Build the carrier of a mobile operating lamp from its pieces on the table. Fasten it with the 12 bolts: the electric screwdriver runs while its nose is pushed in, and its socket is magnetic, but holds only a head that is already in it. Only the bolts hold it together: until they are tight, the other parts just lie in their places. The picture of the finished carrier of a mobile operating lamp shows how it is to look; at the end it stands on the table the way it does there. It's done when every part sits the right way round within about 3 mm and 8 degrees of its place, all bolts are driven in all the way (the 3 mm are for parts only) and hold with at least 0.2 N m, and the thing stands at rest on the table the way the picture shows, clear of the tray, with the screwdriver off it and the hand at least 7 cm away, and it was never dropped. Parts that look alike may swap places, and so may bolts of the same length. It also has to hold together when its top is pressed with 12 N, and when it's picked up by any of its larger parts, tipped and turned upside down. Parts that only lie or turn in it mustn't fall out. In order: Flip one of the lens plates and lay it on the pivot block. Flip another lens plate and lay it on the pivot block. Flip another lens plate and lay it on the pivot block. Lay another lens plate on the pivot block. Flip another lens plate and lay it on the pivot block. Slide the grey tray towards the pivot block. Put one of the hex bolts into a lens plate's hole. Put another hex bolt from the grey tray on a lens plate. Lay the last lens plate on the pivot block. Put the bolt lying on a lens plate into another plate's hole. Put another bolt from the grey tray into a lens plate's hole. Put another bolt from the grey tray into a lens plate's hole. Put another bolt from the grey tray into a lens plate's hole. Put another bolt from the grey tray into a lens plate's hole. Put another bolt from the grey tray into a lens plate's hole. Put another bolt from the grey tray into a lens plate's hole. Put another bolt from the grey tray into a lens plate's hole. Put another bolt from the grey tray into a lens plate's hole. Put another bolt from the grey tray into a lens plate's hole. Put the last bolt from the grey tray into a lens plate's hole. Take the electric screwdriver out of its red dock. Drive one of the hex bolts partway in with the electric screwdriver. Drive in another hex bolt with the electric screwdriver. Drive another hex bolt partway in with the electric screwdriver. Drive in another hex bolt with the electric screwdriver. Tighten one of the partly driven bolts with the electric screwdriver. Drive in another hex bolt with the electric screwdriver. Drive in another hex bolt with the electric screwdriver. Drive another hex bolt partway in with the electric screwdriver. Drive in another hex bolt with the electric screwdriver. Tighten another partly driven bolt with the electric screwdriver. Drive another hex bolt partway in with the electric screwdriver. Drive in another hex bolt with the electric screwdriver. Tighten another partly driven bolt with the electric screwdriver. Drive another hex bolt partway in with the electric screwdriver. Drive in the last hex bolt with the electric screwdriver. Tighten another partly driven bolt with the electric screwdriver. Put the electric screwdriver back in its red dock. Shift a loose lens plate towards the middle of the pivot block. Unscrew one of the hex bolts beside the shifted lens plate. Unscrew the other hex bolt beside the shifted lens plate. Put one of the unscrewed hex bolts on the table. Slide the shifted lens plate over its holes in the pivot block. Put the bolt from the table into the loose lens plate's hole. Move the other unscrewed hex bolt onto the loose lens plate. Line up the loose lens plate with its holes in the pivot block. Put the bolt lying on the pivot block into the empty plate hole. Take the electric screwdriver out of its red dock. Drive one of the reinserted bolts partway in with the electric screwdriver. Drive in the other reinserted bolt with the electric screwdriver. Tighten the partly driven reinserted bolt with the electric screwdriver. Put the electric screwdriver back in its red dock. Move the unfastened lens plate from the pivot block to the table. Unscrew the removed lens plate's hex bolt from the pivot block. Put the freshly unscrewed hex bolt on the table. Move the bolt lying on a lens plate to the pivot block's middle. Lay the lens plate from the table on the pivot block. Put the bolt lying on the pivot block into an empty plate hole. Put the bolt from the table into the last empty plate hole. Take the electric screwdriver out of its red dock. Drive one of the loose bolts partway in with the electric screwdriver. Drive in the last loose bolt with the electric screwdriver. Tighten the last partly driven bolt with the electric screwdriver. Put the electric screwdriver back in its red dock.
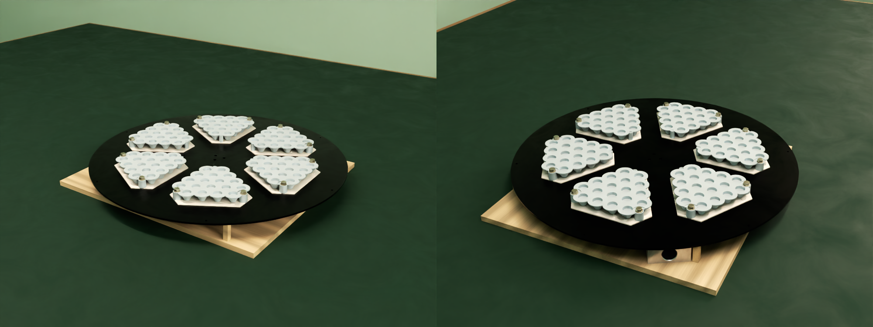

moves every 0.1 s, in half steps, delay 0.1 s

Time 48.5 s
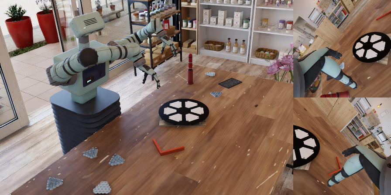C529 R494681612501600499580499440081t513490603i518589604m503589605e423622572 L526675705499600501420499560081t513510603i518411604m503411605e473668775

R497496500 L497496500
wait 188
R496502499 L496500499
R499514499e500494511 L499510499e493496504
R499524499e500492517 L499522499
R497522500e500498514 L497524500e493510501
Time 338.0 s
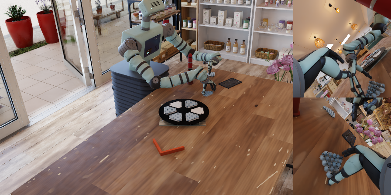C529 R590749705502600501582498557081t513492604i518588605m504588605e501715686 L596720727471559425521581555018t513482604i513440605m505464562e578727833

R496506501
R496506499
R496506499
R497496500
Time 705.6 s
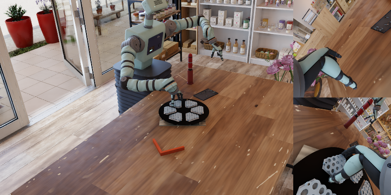C529 R530743666501600501558498581078t513495604i518585605m503586605e454707673 L622717776500600501432499573060t512511603i513413605m505464562e602668868

R499492501
R499482501t500497499i500502499m500502500
R500464503500502500500t500497499m500502500
R501452504501506499500
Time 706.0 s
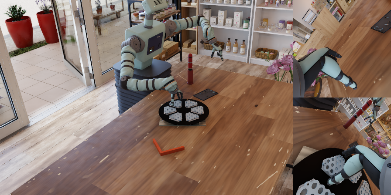C529 R530739666501600501559498581081t513491603i518586605m503588605e454705672 L622717776500600501432499573060t512511603i513413605m505464562e602668868

R501452504500512500500
R503458506500520500500
R506470506501530499500
R507480507501536499500
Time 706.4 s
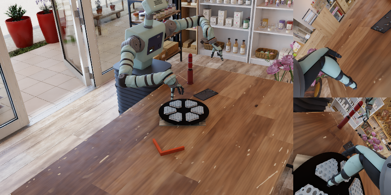C529 R531731667501600501571498571081t513490603i517585605m503589605e451701671 L622717776500600501432499573060t512511603i513413605m505464562e602668868

R507480507500536500500
R508482509500536500500
R508484509500536500500e490502504
R508484506500536500500
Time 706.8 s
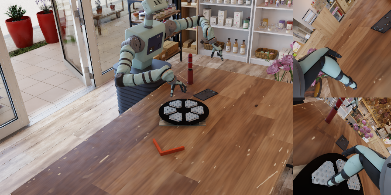C529 R534728669501600501588499548081t513489603i517585605m503589605e447700672 L622717776500600501432499573060t512511603i513413605m505464562e602668868

R508482506500536500500
R508484506500536500500
R508484506500536497500
R507484507500536497500
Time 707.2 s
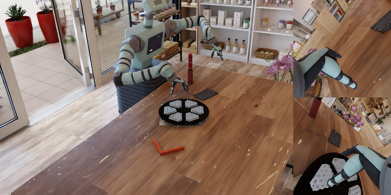C529 R536725670502600501598498522081t513489603i517585605m503589605e445698671 L622717776500600501432499573060t512511603i513413605m505464562e602668868

R508484509500536500500
R510484507500536500500e507496496
R510484507500538500500
R508484506500538500500
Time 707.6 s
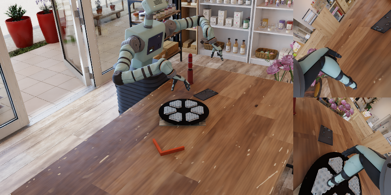C529 R539722672502600500600498493081t513489603i517586605m503589605e445696670 L622717776500600501432499573060t512511603i513413605m505464562e602668868

R507482507500536500500
R508482509499536499500
R506484509499536499500
R504486507501532499500
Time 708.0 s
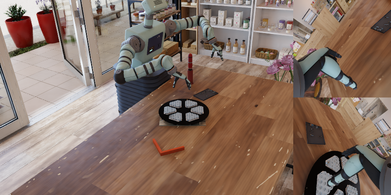C529 R541719673502600499594498465081t513489603i517586605m503589605e448693669 L622717776500600501432499573060t512511603i513413605m505464562e602668868

R503488506500522500500
R501492504500514500500
hold
hold
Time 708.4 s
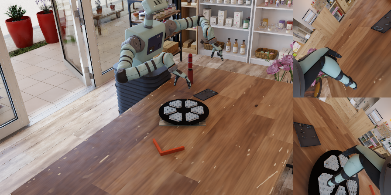C529 R542717674502600499589498454081t513489603i518586605m503589605e450692668 L622717776500600501432499573060t512511603i513413605m505464562e602668868

hold
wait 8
Le501516499
Le500542497
Le499564496
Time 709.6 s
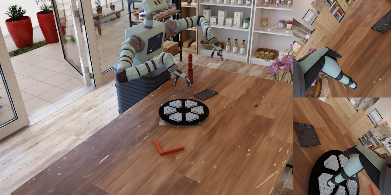C529 R542717674502600499589498454081t513489603i518587605m503589605e450692668 L622717776500600501432499573060t512511603i513413605m505464562e601672868

Le496574493
Le493582487
Le490586482
L497498500e485592473
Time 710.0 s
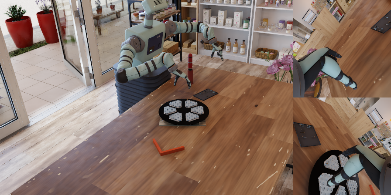C529 R542717674502600499589498454081t513489603i518587605m503589605e450692668 L622717776499600501432499573060t512511603i513413605m505464562e600689867

Le486576472
L499498501
hold
hold
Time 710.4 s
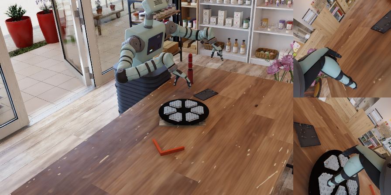C529 R542717674502600499589498454081t513489603i518587605m503589605e450692668 L622717776499600501432499573060t512511603i513413605m505464562e598699864

hold
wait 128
R494496500 L497496506t500496501i499505501
R486496500 L497496517t500492501i499510496
R472496497 L497494531t500489496i500512491e488500525
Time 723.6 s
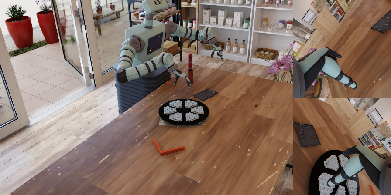C529 R541717674502600500589498454081t513489603i518587605m503589605e449691668 L622717777500600501432499573056t513509604i513417606m505464562e597698865

R452496491e455490508 L494488551t500487490i500509489
R439496487 L494488562t500488487i501508488
R437496487 L496492565t500490489i501509493
R444496488 L498498555t501489494i501510496
